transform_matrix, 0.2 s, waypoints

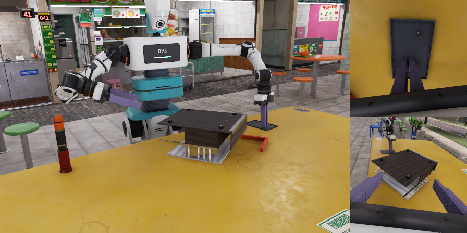R 486 -248 238, 20 91 -35, 98 -21 0, 128. L 444 444 16, 7 3 -100, -40 92 0, 6. Base. Camera 1559 -531 500, -88 37 -29, 40 92 -4
right matrix: 0.071 0.977 0.201 0.486 0.346 -0.213 0.913 -0.248 0.935 0.005 -0.354 0.238; gripper: 0.128
left matrix: -0.914 -0.401 0.066 0.444 -0.399 0.916 0.030 0.444 -0.073 0.001 -0.997 0.016; gripper: 0.006
base: 0.000 0.000 0.000

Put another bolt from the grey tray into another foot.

right matrix: 0.073 0.978 0.193 0.487 0.346 -0.206 0.915 -0.248 0.935 0.000 -0.354 0.238
left matrix: -0.916 -0.395 0.067 0.444 -0.394 0.919 0.029 0.430 -0.073 0.000 -0.997 0.049; gripper: 0.000
